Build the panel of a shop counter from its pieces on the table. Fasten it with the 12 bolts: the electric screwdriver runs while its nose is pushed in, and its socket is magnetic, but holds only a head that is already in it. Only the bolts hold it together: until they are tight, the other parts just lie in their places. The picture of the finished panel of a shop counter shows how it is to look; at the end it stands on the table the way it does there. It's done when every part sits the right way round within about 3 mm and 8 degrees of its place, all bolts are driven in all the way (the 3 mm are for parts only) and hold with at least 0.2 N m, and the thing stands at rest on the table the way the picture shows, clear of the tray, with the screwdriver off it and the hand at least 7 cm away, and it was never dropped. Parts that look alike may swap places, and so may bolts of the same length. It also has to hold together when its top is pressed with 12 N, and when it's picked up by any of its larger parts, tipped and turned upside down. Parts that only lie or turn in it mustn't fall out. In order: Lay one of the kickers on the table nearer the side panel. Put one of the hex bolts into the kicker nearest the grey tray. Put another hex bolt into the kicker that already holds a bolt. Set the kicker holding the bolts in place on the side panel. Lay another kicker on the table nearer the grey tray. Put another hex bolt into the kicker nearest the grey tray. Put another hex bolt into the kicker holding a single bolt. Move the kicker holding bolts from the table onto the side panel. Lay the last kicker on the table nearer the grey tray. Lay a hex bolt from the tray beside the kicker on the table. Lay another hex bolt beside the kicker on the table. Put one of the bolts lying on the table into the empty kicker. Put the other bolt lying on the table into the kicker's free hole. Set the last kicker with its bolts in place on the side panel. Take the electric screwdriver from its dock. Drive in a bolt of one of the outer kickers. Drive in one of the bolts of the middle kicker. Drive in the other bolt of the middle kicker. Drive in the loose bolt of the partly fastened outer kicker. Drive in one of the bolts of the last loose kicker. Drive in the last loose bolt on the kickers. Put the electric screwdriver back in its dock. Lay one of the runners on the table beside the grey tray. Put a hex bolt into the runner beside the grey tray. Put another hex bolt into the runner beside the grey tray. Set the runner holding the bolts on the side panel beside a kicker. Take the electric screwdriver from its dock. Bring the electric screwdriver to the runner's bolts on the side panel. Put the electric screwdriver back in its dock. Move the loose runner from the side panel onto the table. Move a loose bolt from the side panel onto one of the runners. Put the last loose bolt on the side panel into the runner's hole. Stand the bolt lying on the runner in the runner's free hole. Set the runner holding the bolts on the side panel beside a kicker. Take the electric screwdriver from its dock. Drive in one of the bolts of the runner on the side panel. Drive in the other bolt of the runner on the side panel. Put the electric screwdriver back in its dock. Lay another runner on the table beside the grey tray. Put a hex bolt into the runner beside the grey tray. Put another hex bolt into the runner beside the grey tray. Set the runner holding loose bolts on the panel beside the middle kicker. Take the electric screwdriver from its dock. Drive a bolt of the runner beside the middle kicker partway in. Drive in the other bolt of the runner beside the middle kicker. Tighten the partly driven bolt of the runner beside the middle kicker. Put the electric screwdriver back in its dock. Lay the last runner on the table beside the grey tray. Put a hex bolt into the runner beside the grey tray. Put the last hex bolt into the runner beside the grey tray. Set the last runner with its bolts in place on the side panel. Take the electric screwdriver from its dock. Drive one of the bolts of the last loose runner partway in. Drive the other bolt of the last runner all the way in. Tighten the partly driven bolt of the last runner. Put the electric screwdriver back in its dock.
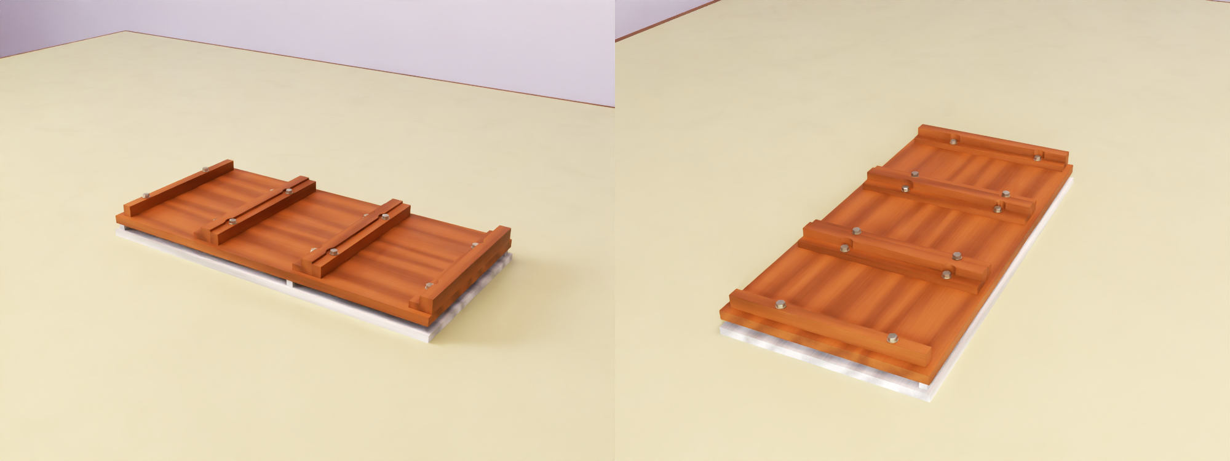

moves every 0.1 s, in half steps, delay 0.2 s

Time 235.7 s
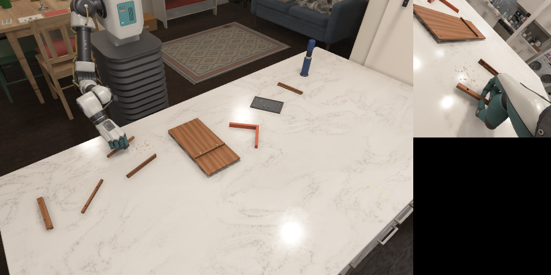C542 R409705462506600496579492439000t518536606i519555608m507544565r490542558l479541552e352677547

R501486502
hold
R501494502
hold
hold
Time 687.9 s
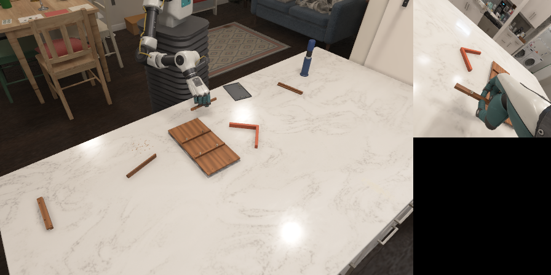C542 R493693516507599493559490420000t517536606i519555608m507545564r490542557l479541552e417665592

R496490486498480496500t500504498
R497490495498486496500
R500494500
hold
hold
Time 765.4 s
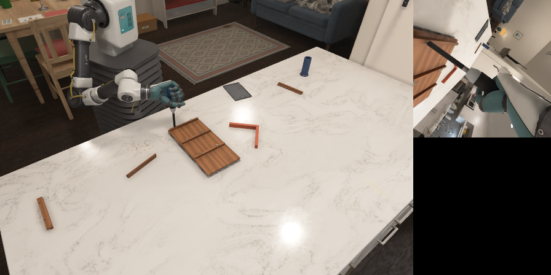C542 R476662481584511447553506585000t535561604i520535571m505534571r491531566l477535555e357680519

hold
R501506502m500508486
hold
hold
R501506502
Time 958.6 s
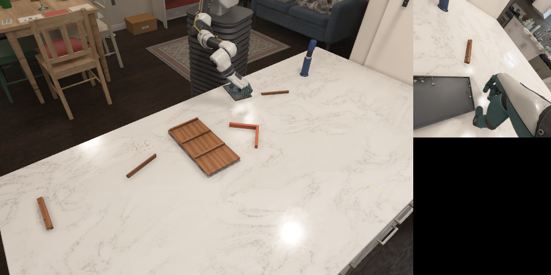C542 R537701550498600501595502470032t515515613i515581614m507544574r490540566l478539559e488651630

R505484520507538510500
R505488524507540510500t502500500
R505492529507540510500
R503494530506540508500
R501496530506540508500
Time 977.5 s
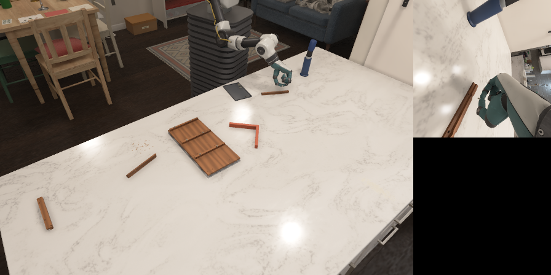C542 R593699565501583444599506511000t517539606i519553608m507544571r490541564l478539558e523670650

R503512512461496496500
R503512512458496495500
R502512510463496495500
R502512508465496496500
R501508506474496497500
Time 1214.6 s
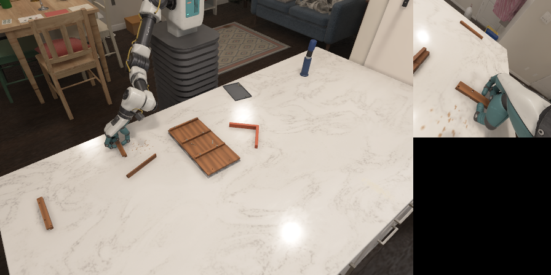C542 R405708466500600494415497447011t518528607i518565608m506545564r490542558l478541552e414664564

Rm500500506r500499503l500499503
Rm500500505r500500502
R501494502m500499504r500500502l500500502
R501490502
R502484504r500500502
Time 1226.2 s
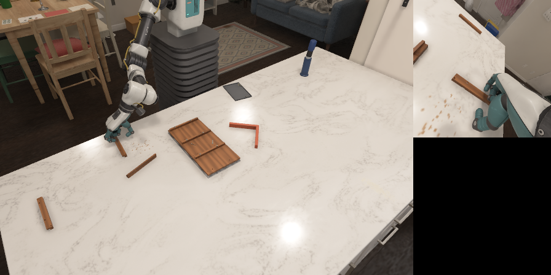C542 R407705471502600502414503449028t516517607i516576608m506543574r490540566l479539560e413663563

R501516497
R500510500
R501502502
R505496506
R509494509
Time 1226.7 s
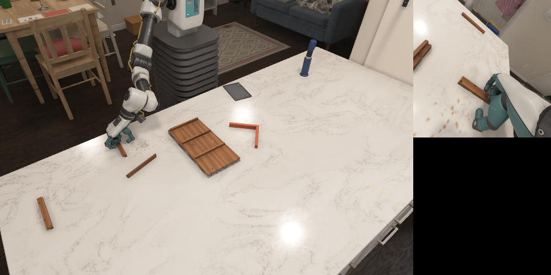C542 R407709468501600502414502449028t516517607i516576608m506543574r490540566l479539560e417663562

R509492509
R509492509
R509492509
R509492509
R508490507
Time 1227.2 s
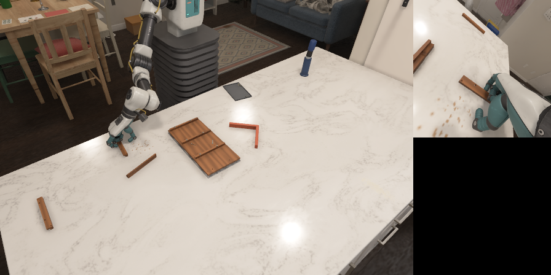C542 R409708470501600502414502449028t516517607i516576608m506543574r490540566l479539560e417664563

R510490507
R510492507
R509492509
R509492509
R509490509
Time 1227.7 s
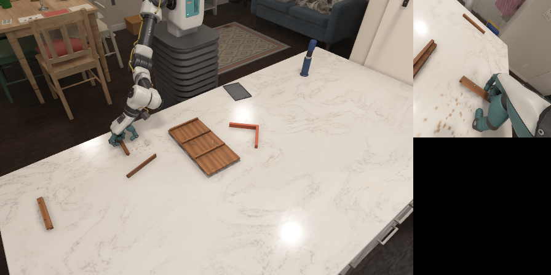C542 R411707471501600502414502449028t516517607i516576608m506543574r490540566l479539560e417665564

R510490507
R507486506
R507480506
R503478505
R501482506t500501500i500498500
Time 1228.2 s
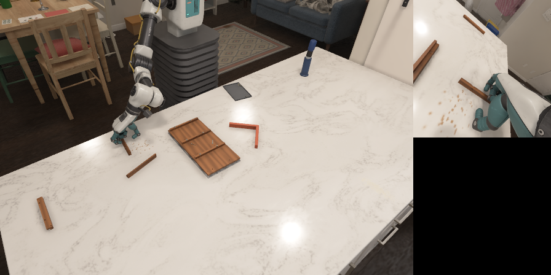C542 R413705472501600501414502449028t516517607i516576608m506543574r490540566l479539560e417666564

R498482514t501510500i500495500
R496480529t501509500
R492478550498500501500t501503500i501495500
R494482571t500499500i500495500
R496488581i501495500
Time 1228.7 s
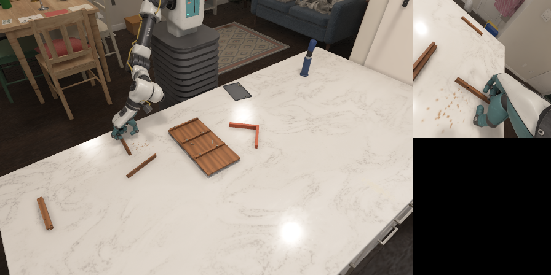C542 R412701477501600501414501449017t517525607i517571608m506543574r490540566l479539560e411666567

R499492578501500502500t500502500
R500496562t501504500i500499500
R501498546t500503499i500497499r500500499l500500499
R499498527t501506498i501494498m500500497r500500497l500500498
Rt501508497i502491497l501500497
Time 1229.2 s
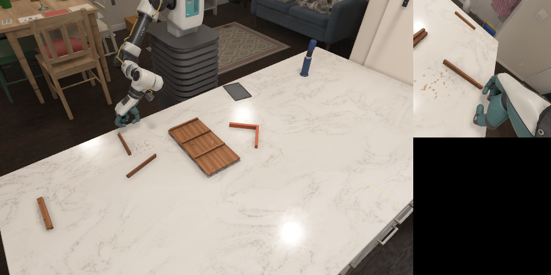C542 R412700493500600500414500449013t517527607i517566607m506543574r490540566l479539560e395666577

R500496504t500500501i499503501m500500501r500500501l500500501
Rl500500502
Ri499506502
Rt500498500
hold
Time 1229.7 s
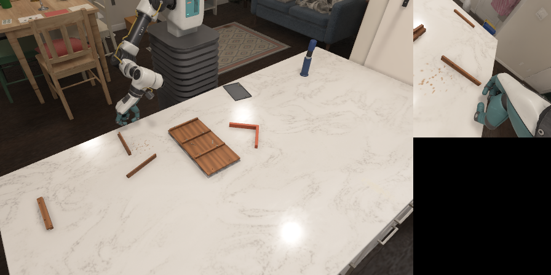C542 R412700495500600501414500449012t517528606i518566608m506543574r490540566l479539560e394665578

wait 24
R502496499t499495500i499505500
R501498488t498489501i498510500
R503502472
R504506443
R510508418499502498500t501499500
R512510413
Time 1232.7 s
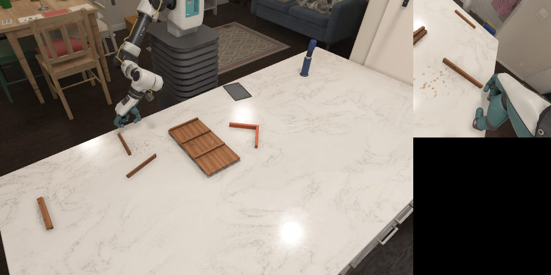C542 R412701489500600501414501449027t515517607i516576608m506543574r490540566l479539560e400667575

R510510427499500498500
R505514454
R501514478
R499514494
R500510500
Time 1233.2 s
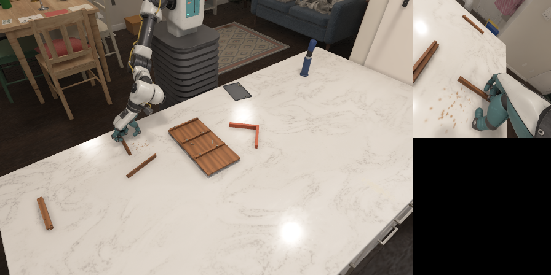C542 R414705473502600502414502449027t517518607i516576608m506543574r490540566l479539560e416666565

R504506505
R506500508
R508494507
R508494507
R510494507
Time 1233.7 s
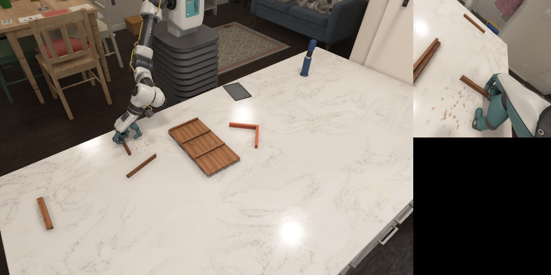C542 R415707474501600501414502449027t517518607i516577608m506543574r490540566l479539560e417667566

R511492508
R511492508
R511494508i500499500
R509494509
R509494509
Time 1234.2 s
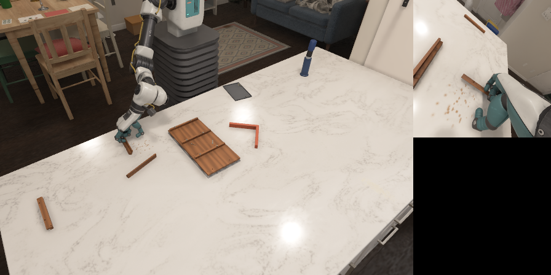C542 R417706475501600501414502449027t517518607i516577608m506543574r490540566l479539560e418668566

R508494507
R507494506
R506488504
R504480503
R500476504
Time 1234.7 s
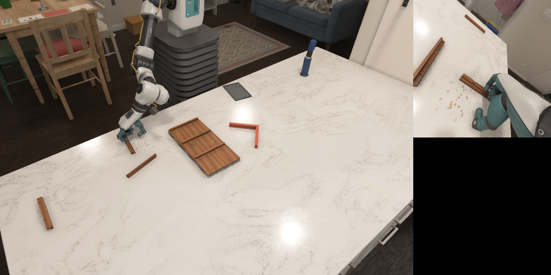C542 R419705476501600501414502449027t517518607i516576608m506543574r490540566l479539560e418668567

R499478507t500504500i501495500
R497480517t500505500
R495480531i501495500
R492482554i500495500
R494484571499500503500i500496500
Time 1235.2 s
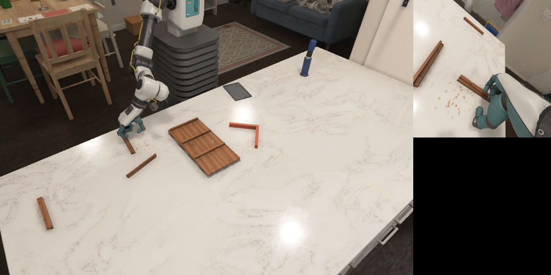C542 R418701479501600501414502449020t517522607i517571608m506543574r490540566l479539560e415668568

R492488579t500501499i500497500
R491490575t500503499
R490494560
R494496540i500496499m500500499r500500499l500500499
R499498521t501506498i501492497m500500497r500500497l500500497
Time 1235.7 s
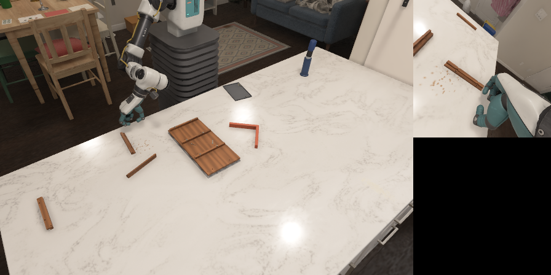C542 R416699495500600500414500449015t517525606i517567608m506543574r490540566l479539560e398668578

Rt501509497i502490496l501500497
Rt500500501i499503501m500500502r500500501l500500501
Rt500497502m500500502l500500502
Rm500500502
Rm500501501r500500501l500500501
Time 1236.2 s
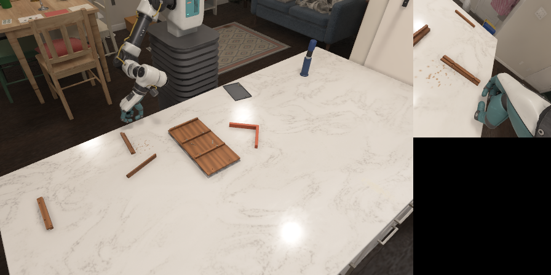C542 R416699498500600500414501449009t517529606i518564607m507543574r490540565l479539559e396668579

Ri500501500
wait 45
Rt500503500i500497500
R508494498498498501500t500505500i500495500
R520494491498496501500
R542492481499492498500i500495500
R562488471499486498500i500496500
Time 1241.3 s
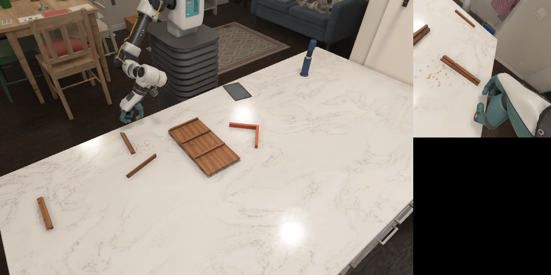C542 R416699497500600500414500449008t517531606i518563608m507544575r490540566l479539560e398669579

R582486462499482498500t500501500
R594486456497480499500t500502500
R603486450497478499500t500501499i500497499m500500499
R603486450498478501500t501505497i501493497m500500497r500500498l500500498
R603486450500478500500t501509495i502490495r500500497l501500497
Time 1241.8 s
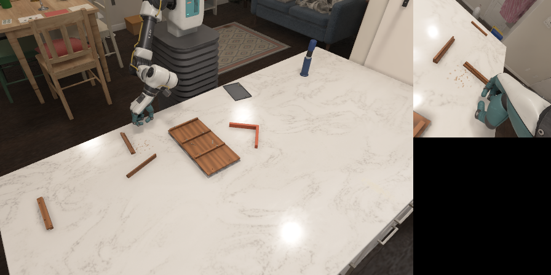C542 R434697488502600500422501438003t517534606i518559608m507544575r490540566l479539560e423674573

R602486453498478501500t500500501i500502501m500500501r500500501l500500501
R602492455498478501500i499506503r500500502l500500502
R602500459498478501500
R598504463498478501500
R585504469498482501500
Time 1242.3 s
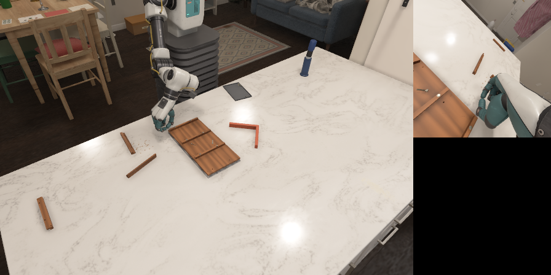C542 R459695476501600500435501424000t518536606i519557608m507544574r490540566l479539560e449669567

R562504478498486501500
R542504487500490500500
R522504496
hold
hold
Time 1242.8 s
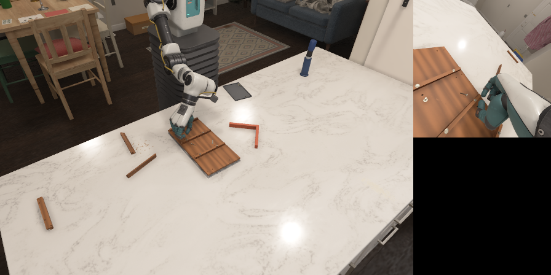C542 R476697470500600501445500416001t517535606i518559608m507544574r490540566l479539560e460663565

hold
hold
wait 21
R500498500498500501500
R503500496
R509506491496500502500
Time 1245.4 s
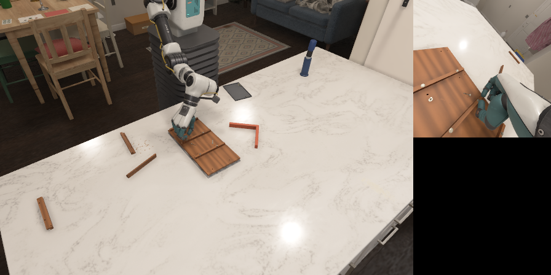C542 R476698470500600500445500416001t517535606i518559608m507544574r490540566l479539560e460663565

R519514484495498503500
R523522483494498505500
R521524484
R516520488496498502500
R509516496
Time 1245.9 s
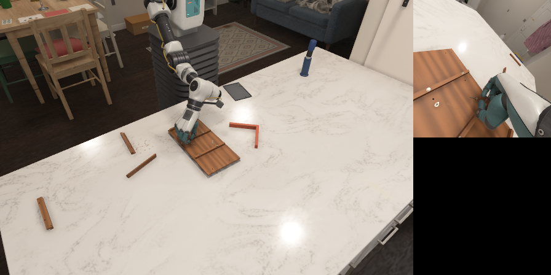C542 R480702465497600497446496416001t517535606i518559608m507544574r490540566l479539560e464659563

R503510501
R500504504
hold
R499500503
Rt500505500i500495500
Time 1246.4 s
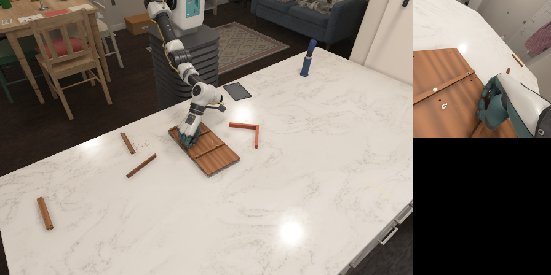C542 R481705465497600496447495416001t518535606i518558608m507544574r490540566l479539560e465659563

hold
Ri501495500
Rt500503500i501496500
Rt500497500i500500501
Rt500500499i500499499m500500499r500500499l500500499
Rt500501499i500498499m500500497r500500497l500500497
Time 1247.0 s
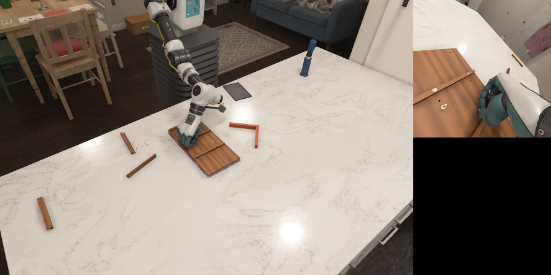C542 R481705464497600496447495416000t518540606i519553608m507544574r490540566l479539560e465658563

Rt500503499
Ri500498499m500500497r500500497l501500497
Rm500500497r500500497l501501498
Rm500500497l500501498
Rm500500497r500501497l500501498
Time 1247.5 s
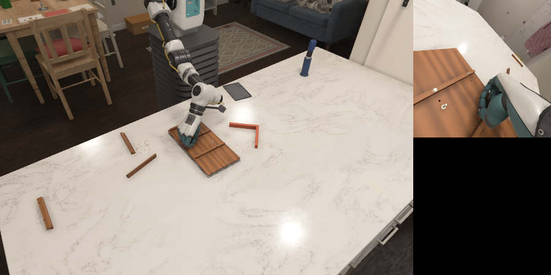C542 R481705464497600496447495416000t517540605i519553607m507544571r490540563l479539556e465658563

Rm500500497
hold
Rl500500499
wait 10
Rt500501500
R500496504i500499500m500500501l500500501
R500492504t500500501r500500501
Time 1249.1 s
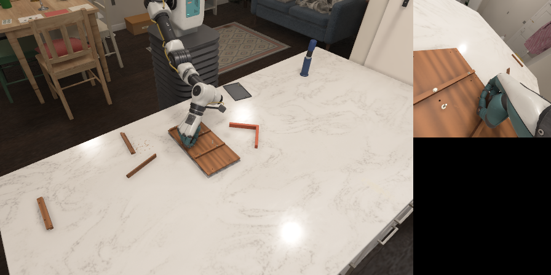C542 R481705464497600496447495416000t517540605i519553607m507544566r490541559l479540553e465658563

R497482504m499500502r500500502l500500502
R491472504498498501500m499500503
R478462506499490503500r500500502l500499502
R466460507501484506500m500500502
R447460505502476510500m500500502r500499502
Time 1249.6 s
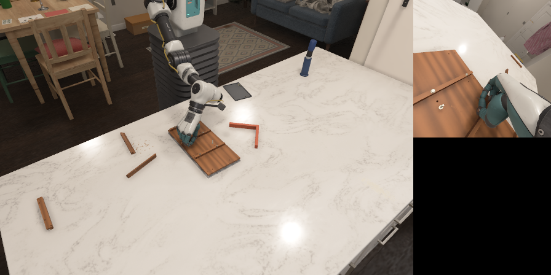C542 R479700465496600496450494414000t517539606i519553608m506544569r490541562l478540556e463660564

R435464504501468513500l501500501
R427472503502464514500
R425480504503462516500m500500501
R424490502504464518500l500500501
R423496501504464518500i500499500
